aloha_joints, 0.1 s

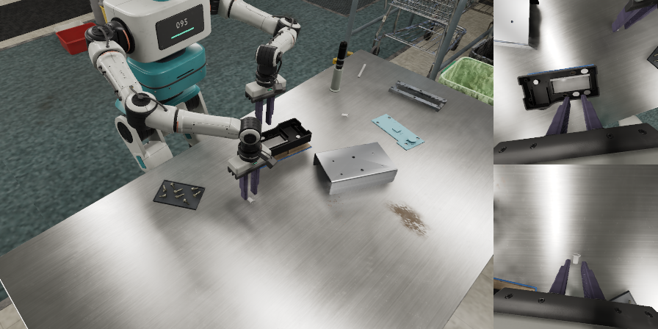R joints 78 20 -89 59 -98 82 -128, 584 -154 796, 0 0 -100, -22 -98 0, 27. L joints 75 21 -73 93 77 -102 51, 460 64 889, -1 0 -100, -31 -95 0, 28. Torso joints 333. Base. Camera 1119 -791 1745, -46 54 -70, 75 66 1
[1.313, 0.358, -1.269, 1.627, 1.343, -1.788, 0.891, 0.22, 1.367, 0.349, -1.546, 1.036, -1.714, 1.432, -2.231, 0.21, 0.333, 0.000, 0.000, 0.000]

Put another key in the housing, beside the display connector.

[1.313, 0.358, -1.269, 1.627, 1.343, -1.788, 0.891, 0.22, 1.341, 0.339, -1.555, 1.014, -1.726, 1.401, -2.240, 0.21, 0.333, 0.000, 0.000, 0.000]
